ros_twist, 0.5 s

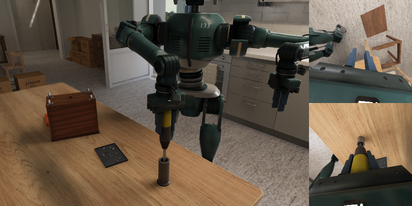R 565 8 218, 0 0 -100, 71 -70 0, 38. L 279 381 231, 0 0 -100, 89 46 0, 24. Base. Camera 1206 174 577, -88 -28 -38, -31 95 1

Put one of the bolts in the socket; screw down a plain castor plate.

right_twist: {linear: {x: -0.045, y: -0.026, z: 0.111}, angular: {x: 0.00, y: 0.00, z: 0.00}}
right_gripper: {position: 0.001}
left_twist: {linear: {x: 0.000, y: 0.000, z: 0.000}, angular: {x: 0.00, y: 0.00, z: 0.00}}
left_gripper: {position: 0.024}
cmd_vel: {linear: {x: 0.000, y: 0.000}, angular: {z: 0.000}}
